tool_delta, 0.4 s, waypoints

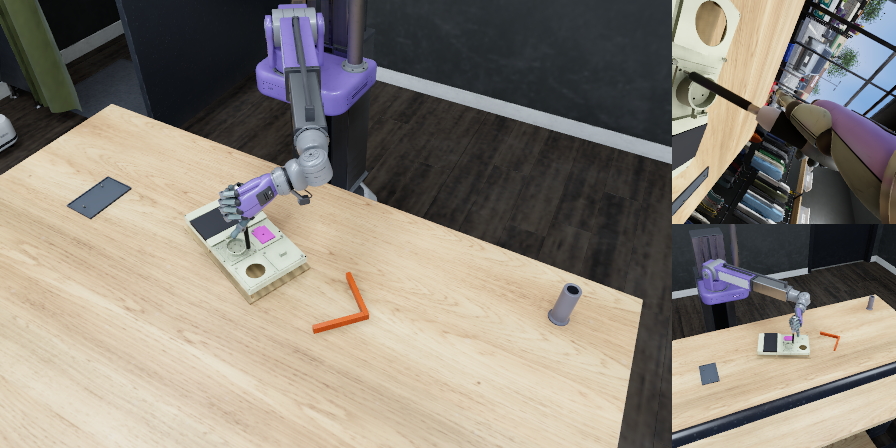R -251 826 885, -90 28 34, -34 5 -94, 0, tips 65 95 79, 21 42 85, 5 35 81, -11 33 77, -27 39 74. Base. Camera 1021, 1 71 71, 100 -1 0

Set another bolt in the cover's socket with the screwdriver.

R498500498500500500500t499501501i500498495m500500495r500500496l500500499
